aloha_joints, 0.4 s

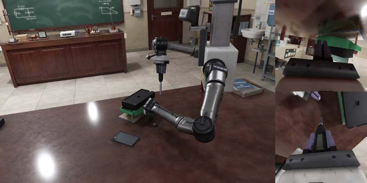R joints 101 4 -77 104 101 -87 50, 365 129 332, 0 23 -97, 80 -59 -14, 29. L joints 18 63 -27 117 102 -65 130, 412 262 93, 7 -73 -68, 99 14 -5, 4. Torso joints 258. Base. Camera 233 1435 779, 20 -89 -41, -98 -20 -6
[0.313, 1.096, -0.468, 2.048, 1.776, -1.141, 2.267, 0.04, 1.768, 0.066, -1.352, 1.820, 1.766, -1.513, 0.875, 0.31, 0.258, 0.000, 0.000, 0.000]

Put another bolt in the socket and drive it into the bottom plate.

[0.148, 1.054, -0.398, 2.156, 1.924, -1.015, 2.081, 0.06, 1.724, 0.047, -1.390, 1.841, 1.711, -1.469, 0.904, 0.00, 0.259, 0.000, 0.000, 0.000]
